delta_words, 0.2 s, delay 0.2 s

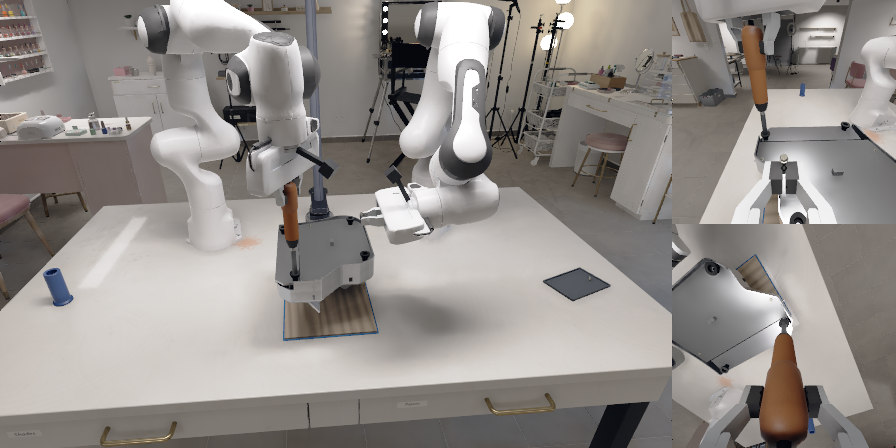R -99 325 739, 1 100 0, -44 0 -90, 35. L 58 411 796, -99 11 -7, -7 1 100, 2. Camera 695, -1 47 88, 100 2 0

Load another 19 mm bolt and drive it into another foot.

R down 4 tipaway 0 close 10 L right 0 open 3
